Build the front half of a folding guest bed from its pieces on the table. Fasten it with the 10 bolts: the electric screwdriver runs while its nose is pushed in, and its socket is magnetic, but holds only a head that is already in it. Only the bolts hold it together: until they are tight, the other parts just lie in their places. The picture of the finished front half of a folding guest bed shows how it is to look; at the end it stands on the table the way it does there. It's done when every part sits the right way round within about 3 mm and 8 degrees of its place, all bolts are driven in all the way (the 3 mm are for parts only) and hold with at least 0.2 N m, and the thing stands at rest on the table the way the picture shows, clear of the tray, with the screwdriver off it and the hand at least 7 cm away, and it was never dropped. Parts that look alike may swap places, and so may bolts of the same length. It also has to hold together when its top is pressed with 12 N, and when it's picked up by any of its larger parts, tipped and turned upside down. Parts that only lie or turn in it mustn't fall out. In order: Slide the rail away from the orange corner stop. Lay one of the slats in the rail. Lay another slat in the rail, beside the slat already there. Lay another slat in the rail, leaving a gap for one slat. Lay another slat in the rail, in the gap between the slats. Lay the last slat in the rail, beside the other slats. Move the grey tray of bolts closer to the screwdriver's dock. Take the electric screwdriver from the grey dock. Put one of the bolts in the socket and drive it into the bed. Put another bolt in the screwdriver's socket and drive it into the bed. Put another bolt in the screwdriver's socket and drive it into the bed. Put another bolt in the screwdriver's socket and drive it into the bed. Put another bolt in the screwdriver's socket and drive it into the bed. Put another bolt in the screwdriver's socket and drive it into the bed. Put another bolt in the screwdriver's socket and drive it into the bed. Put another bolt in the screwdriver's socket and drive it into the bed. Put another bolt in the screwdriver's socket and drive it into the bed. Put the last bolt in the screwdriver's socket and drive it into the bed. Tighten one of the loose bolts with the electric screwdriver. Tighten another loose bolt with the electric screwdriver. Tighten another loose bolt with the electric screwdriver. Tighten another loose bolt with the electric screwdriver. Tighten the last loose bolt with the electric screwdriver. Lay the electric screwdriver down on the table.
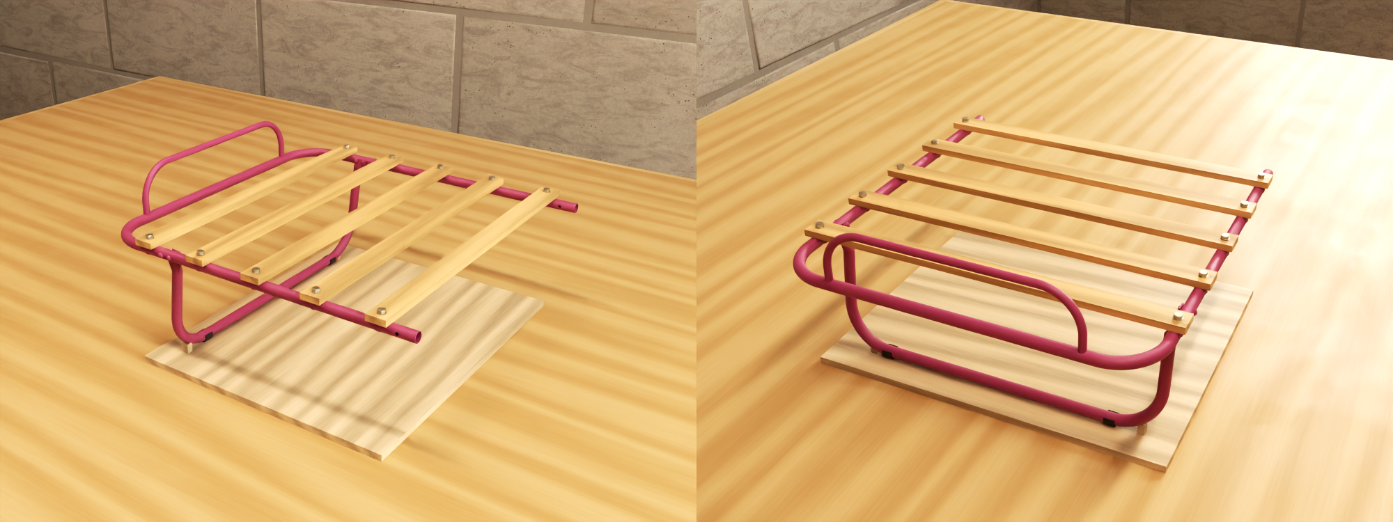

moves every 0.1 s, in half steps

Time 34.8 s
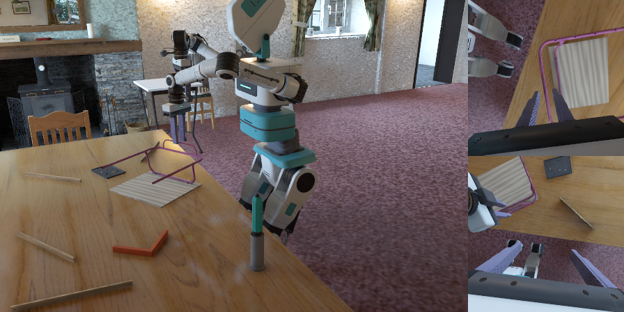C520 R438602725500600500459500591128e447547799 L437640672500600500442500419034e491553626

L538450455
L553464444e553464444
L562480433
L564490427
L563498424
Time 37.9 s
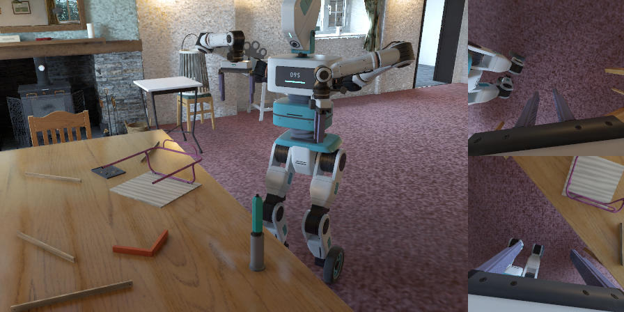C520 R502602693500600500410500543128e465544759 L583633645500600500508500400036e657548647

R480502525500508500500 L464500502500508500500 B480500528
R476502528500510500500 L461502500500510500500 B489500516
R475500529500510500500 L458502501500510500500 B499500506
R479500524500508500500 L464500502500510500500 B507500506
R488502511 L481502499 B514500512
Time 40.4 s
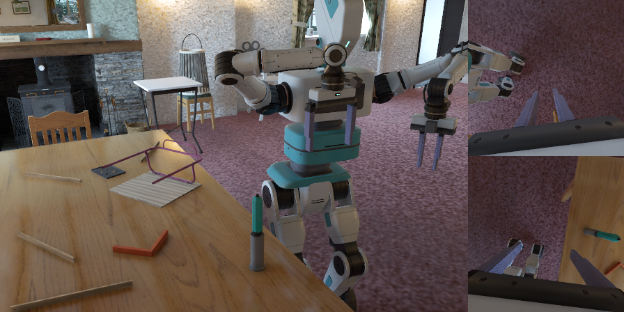C520 R569602534501600500408500460128e495545549 L659633565500600500581500441036e706548621

R485500504500504500500 L490498490500504500500 B539501537
R483498503500504500500 L491498489500504500500 B533501531
R481498504500506500500 L487500487500506500500 B526501524
R479500503500506500500 L487500484500506500500 B518500517
R478500504499506502500 L486498485498506499500 B510500510
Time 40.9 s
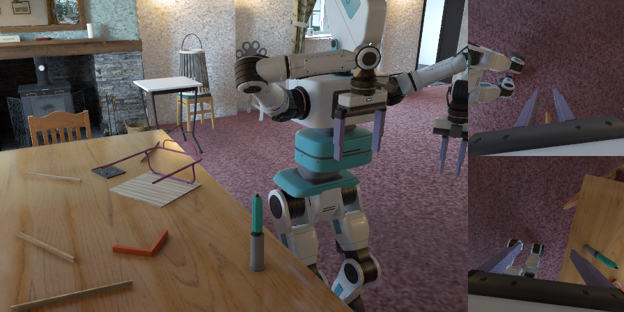C520 R583602518500600500411500454128e508546526 L670633554500600500584501446036e711547614

R476500503500506500500 L482498483498506499500
R476498503500506500500 L484500484500506500500 B502500496
R474498502500506500500 L484500484500506500500 B504500489
R476500500500506500500 L485500480500506500500 B506500482
R477502501500506500500 L484500482500506500500 B509499476
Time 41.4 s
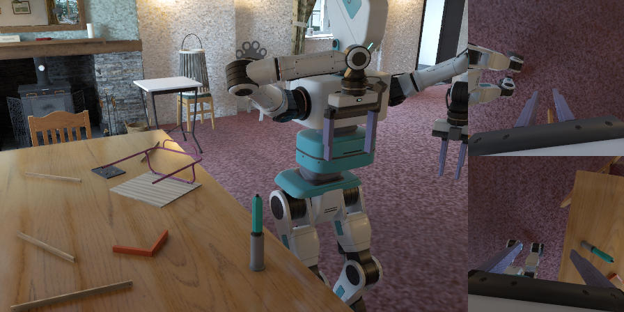C520 R574602517500600500408500462128e500548528 L665633545500600500580500439036e709546603

R479500503500506500500 L483500486500506500500 B511499470
R479500503500506500500 L484500484500506500500 B513500464
R482500505500506500500 L486500485500506500500 B515500458
R484500506500506500500e487500513 L486500488499506502500e486494488 B517499452
R482500505500506500500 L485500487500506500500 B519499447
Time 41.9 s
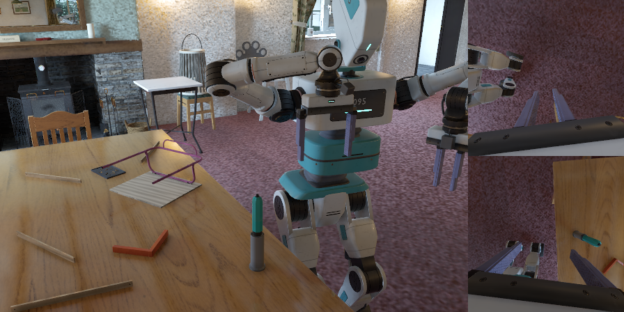C520 R556602515500600499402500482128e485549538 L650633524500600500565500424036e703546574

R481500507500504500500 L483500489500504500500 B521499442
R484500506502504501500 L485500490500504500500 B522499438
R487500505502504501500 L486500493500504500500 B523499433
R486500507500504500500 L486500495498504499500 B525498429
R487500508500504500500 L488500497497504501500 B526498426
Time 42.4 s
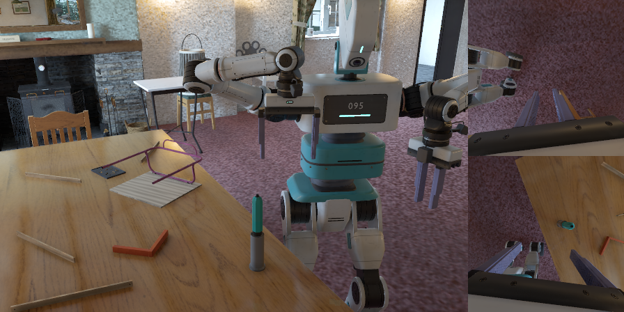C520 R530602516500600500401500511128e468551557 L623633498500600500541500409036e687545532

R491500506 L489500495499504502500 B527498424
R494500505500502500500 L491500496 B527498422
R494500505500502500500 L491500499500502500500 B528498420
R494500505500502500500 L492500502 B529498418
R497500505500502500500 L493500500500502500500 B529498417
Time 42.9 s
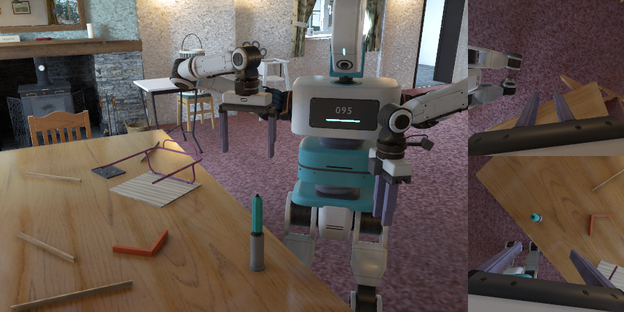C520 R503602526500600499409500542128e457552583 L585633478500600500509500400036e657546491

R498500503 B529498417
B529498418
B529497419
B528497420
R501500498 L503500499 B527498421
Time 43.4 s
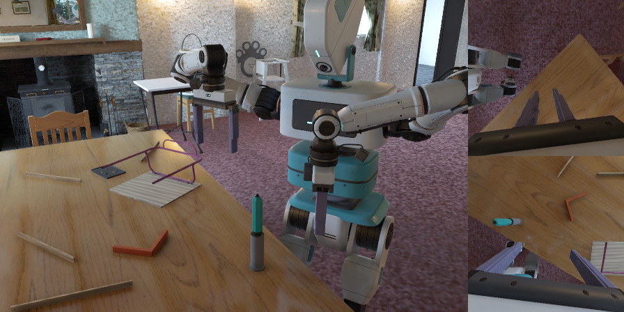C520 R480602542500600499428500569128e455553611 L543633471500600500477500403036e615546460

R503500495 L506498499 B526499424
R503500492502498501500 L508498496500498500500 B525499428
R501500491500496500500 L508500496500496500500 B524498431
R501500491500496500500 L509500497 B523498434
R500500490 L509500497499498502500 B522499439
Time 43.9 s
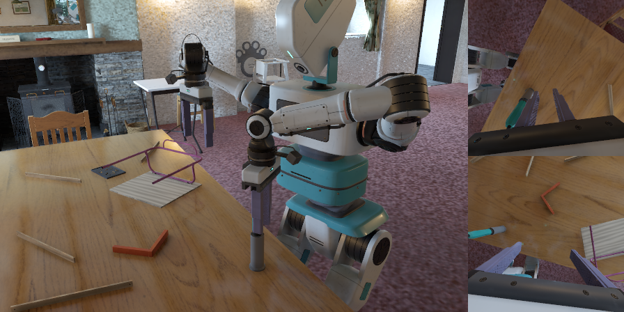C520 R466602559500600500448500585128e460552633 L508633474500600500452500412036e575546444

R502500487500498500500 L513500492500496500500 B520499444
R501500484500496500500 L512500489500494500500 B518499449
R500500486500494500500 L511500491 B516499454
R498500484 L514500490500496500500 B514500460
R498498482500496500500 L515500488500494500500 B512500466
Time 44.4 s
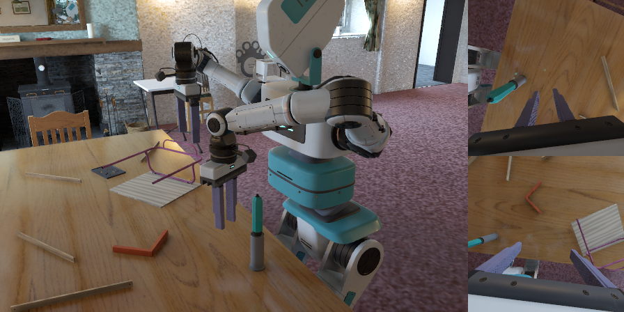C520 R458602570500600500462500592128e465550644 L487633480500600500440500420036e548546439

R499498480500494500500 L515500486500494500500 B510500472
R498500482500494500500 L515500486500494500500 B507500478
R498500482500494500500 L515500486500496500500 B505500485
R499500480500494500500e497488483 L515500486500496500500 B503500492
R497500479500494500500 L516500484500494500500
